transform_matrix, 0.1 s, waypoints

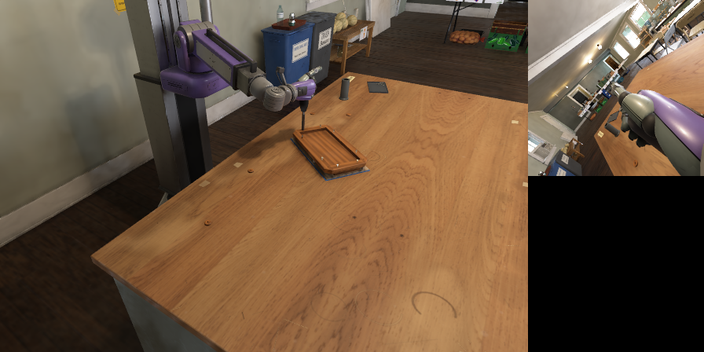R 537 68 229, -51 86 -5, 86 51 -2, 0, tips 64 97 79, 21 35 73, 5 34 75, -11 33 75, -28 44 78. Base. Camera 1160 -1100 698, -47 67 -58, 82 57 -2
matrix: -0.004 0.861 -0.509 0.537 0.054 0.509 0.859 0.068 0.999 -0.024 -0.049 0.229; gripper: 0.000; thumb: 0.064 0.097 0.079; index: 0.021 0.035 0.073; middle: 0.005 0.034 0.075; ring: -0.011 0.033 0.075; little: -0.028 0.044 0.078
base: 0.000 0.000 0.000

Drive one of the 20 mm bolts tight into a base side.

matrix: 0.005 0.861 -0.508 0.538 0.044 0.508 0.860 0.068 0.999 -0.027 -0.035 0.228; thumb: 0.064 0.096 0.079; index: 0.022 0.036 0.070; middle: 0.005 0.034 0.069; ring: -0.011 0.032 0.071; little: -0.028 0.043 0.076
base: 0.000 -0.001 0.000
